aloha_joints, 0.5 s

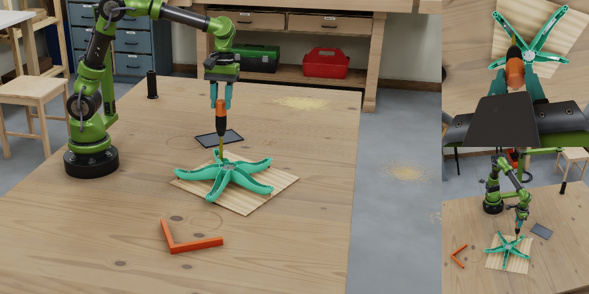R joints -9 17 8 92 -37 89 -97, 403 77 220, 0 -15 -99, 100 0 0, 31. Camera 788 -1380 809, -23 87 -44, 97 25 -1
[-0.151, 0.292, 0.140, 1.597, -0.644, 1.555, -1.685, 0.33]

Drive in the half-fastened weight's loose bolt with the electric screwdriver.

[-0.158, 0.283, 0.140, 1.599, -0.654, 1.560, -1.678, 0.23]
